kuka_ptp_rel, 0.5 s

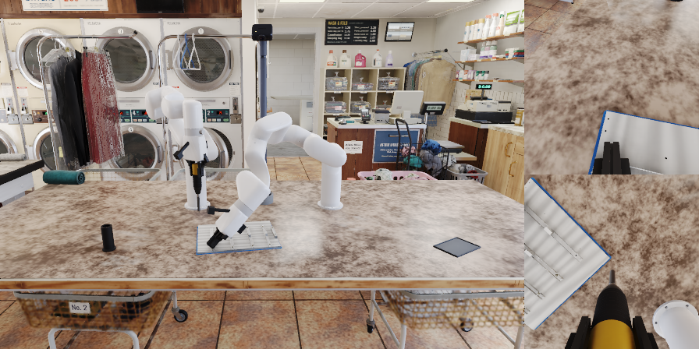R joints 41 -54 -21 152 -17 79 65, 295 -279 247, 0 2 -100, -57 -82 -1, 35. L joints -89 -63 122 99 121 49 -98, 527 -185 39, 26 -67 -70, -93 -36 0, 0. Camera 1715 -6 627, -96 0 -27, 0 100 0

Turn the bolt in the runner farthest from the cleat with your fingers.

R: GRIP(0.0)
